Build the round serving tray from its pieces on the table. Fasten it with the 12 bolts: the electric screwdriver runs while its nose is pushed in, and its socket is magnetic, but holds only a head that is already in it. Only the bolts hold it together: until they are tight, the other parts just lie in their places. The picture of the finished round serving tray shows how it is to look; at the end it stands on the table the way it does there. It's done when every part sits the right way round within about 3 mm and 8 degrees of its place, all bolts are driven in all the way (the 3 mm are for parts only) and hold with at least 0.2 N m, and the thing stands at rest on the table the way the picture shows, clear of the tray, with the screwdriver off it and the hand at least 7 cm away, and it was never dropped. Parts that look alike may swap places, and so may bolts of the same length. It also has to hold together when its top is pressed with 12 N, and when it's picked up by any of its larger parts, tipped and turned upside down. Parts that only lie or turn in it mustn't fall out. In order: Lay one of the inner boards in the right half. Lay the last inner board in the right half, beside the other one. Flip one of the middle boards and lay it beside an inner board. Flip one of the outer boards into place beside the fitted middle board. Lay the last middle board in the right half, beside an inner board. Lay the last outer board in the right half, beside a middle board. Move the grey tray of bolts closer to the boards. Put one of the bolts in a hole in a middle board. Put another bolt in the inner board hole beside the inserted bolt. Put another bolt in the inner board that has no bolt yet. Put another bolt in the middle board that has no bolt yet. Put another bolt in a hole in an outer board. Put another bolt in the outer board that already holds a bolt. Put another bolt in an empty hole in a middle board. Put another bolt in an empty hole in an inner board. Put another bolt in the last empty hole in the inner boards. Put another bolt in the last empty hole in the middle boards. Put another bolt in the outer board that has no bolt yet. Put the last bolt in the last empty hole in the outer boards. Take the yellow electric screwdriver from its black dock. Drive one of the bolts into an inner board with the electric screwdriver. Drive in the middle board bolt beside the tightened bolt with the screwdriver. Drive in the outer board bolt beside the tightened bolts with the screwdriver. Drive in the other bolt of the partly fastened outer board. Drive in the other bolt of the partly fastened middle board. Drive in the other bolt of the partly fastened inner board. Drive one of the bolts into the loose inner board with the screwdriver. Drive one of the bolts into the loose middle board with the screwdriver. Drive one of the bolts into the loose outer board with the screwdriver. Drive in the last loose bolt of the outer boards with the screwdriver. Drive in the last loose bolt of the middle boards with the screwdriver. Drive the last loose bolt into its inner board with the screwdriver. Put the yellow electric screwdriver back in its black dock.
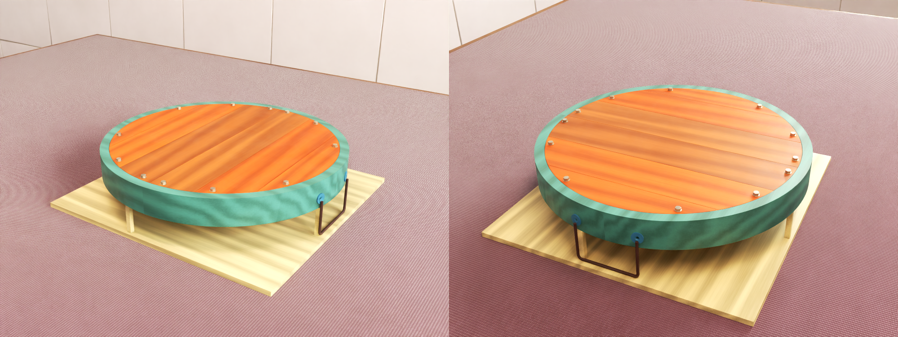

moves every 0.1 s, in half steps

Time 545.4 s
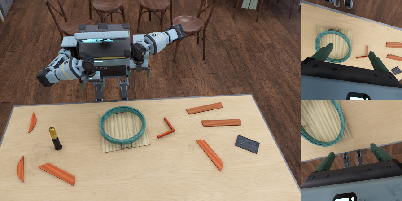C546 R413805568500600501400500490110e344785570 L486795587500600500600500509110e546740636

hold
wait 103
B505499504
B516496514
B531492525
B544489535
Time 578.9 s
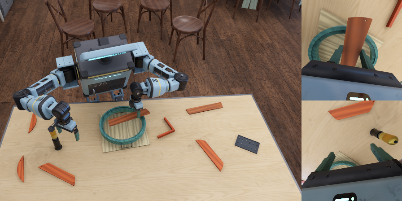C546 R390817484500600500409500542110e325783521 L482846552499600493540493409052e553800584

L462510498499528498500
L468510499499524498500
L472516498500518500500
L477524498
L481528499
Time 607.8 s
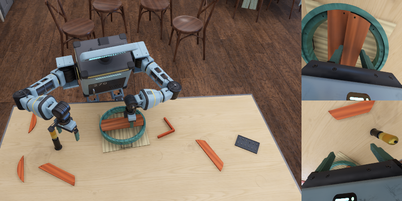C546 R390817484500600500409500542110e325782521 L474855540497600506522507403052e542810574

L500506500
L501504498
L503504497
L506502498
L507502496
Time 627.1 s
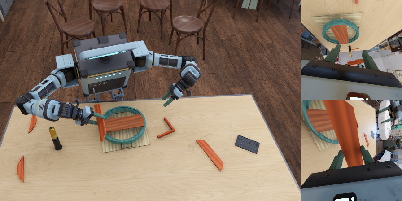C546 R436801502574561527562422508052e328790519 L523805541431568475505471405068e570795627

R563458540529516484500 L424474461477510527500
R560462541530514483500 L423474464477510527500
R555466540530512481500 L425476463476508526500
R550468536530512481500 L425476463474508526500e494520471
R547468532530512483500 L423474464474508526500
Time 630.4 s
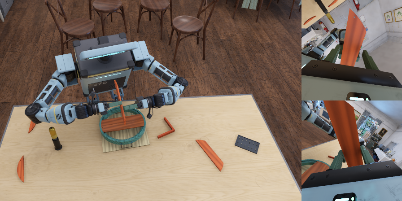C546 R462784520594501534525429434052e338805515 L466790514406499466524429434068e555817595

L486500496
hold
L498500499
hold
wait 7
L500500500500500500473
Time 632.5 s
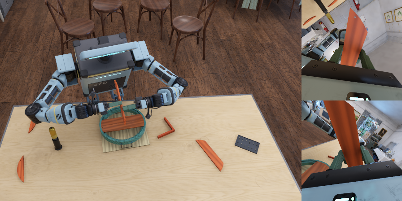C546 R462784520594501534525429434052e338805515 L464790513406499466524429433052e554817593

hold
R500500500 L500500500
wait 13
R498500499 L502500501
R477502492 L519500509e513494515
R451506483499500502500 L538502516503500497500
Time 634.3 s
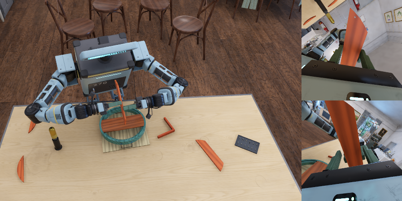C546 R461784519594501534525429434066e337805516 L466790514406499466525430433052e556817595

R433512478494500514500 L536506517511500487500
R426518473489500528500 L525508514521502477500
R421526473489500534500 L515514510524502476500
R417530472488500537500 L512518507526500474500
R417530472488498537500 L509520508526498474500
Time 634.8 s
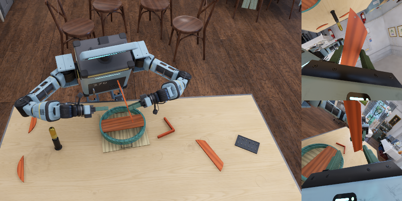C546 R440790512591526533542432440066e322797522 L473793517408523469512439421052e560805598

R417530472487498535500 L507520509526498474500e505446495
R418536474485500535500 L505524509524496474500
R413538473486500537500e470472525 L504526507523496473500
R413538473488500537500 L502528508523496473500
R415538470487500535500 L502528506523494473500
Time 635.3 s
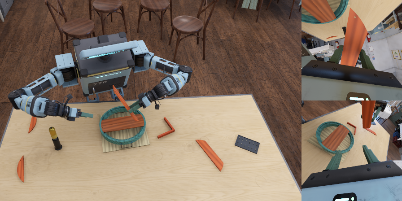C546 R416799505576559528563443448066e313790529 L474800519418552474502457410052e560792596

R417540472488500537500 L500534506523494473500
R422534474486500537500 L500530506523492473500
R427532479488500537500 L500532508521492473500
R432530480487498535500 L500534508521492473500
R438528480485498535500 L498536509521490471500
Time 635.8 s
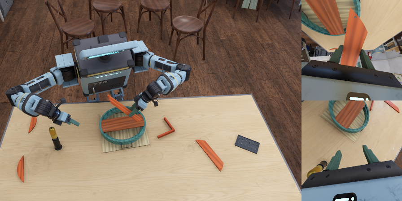C546 R395808498552583519580461454066e309788533 L474809521437576483500478402052e556784590

R445524482486500537500 L498536507519490472500
R454520484488500537500 L498538507519490472500
R463518486487500535500 L500540506519490472500
R472514489488500532500 L500540506516490470500e470472469
R479508493490500530500 L498540509516488470500
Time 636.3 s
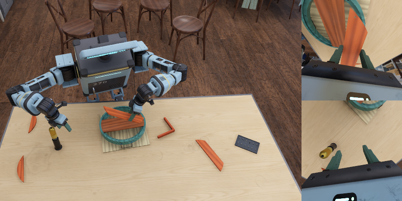C546 R383814494521597508589484457066e311785531 L474820523462592493507495400052e549777581

R486504496489500526500 L498540507516488470500
R493504498490500524500 L498546507516488468500
R498502499493500519500 L495546505512488470500
R498500499494500516500 L496550507513488471500e457488467
Re509492493 L497554505510490476500
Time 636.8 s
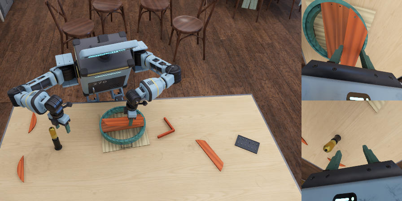C546 R380815493501600500591500458066e316784527 L473833525490599504519505402052e538773572

L499560504507492481500
L499560502
L501564502
L500552500
L501544502
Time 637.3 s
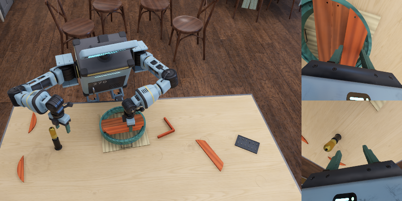C546 R381814493500600500591500458066e316782528 L473849526498600507523507403052e535779568

R500500500 L500532500
L501524502
L501514502
hold
hold
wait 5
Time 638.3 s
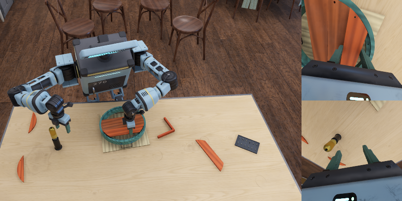C546 R381814493500600500591500458066e316782528 L473855526498600506523507403052e535783567

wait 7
L500502500
hold
L500504500499500498500
L500506500
L500506500
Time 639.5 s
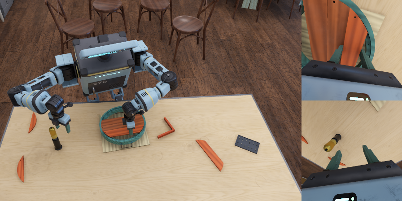C546 R381814493500600500591500458066e316782528 L473856526499600506523506403052e534783567

L500504500
L501502498
L501502496
L501502496
L503500495
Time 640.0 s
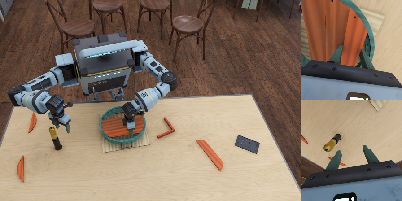C546 R381814493500600500591500458066e316782528 L473857525498600506523507403052e534784567

L501502496
L499502496496500499500
L501502496493500498500
L501500498493500498500
L501502498493500498500
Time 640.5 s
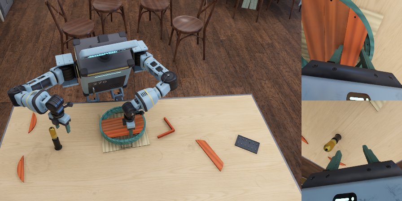C546 R381814493500600500591500458066e316782528 L473857525500600503523503403052e534783567

L500504500493500498500
hold
L500502500498500501500
hold
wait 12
L500502500500500500514
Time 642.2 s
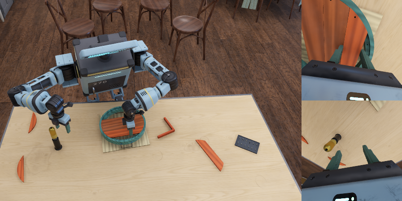C546 R381814493500600500591500458066e316782528 L473857525500600500522500403052e535783567

L500502500500500500509
L500502500
hold
hold
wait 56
L500500500
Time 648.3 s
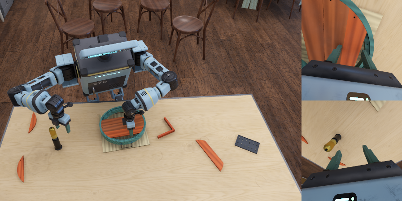C546 R381814493500600500591500458066e316782528 L473857525500600500522500403061e535783567

R493506496500492500500 L502480499
R481512493500482500500 L505454503
R458528485500476500500 L522436510498498501500
R437544474500470500487 L545434520e538460539
R425552470500472500500e462518536 L568442526500498500500
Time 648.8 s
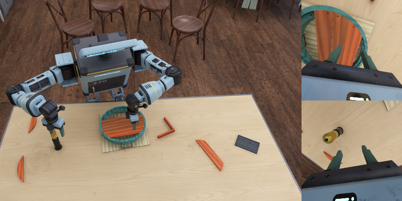C546 R370821489500600500597500477054e310784532 L481842528500600499523499403061e540777573

R420554467500474500500 L584452530502496499500e557474563
R420560467501476502500e470524532 L589466535
R419552465498480501500 L588460531500498500500
R420556467500480500500 L591466534500498500500
R424556468500480500500 L590474537502498499500
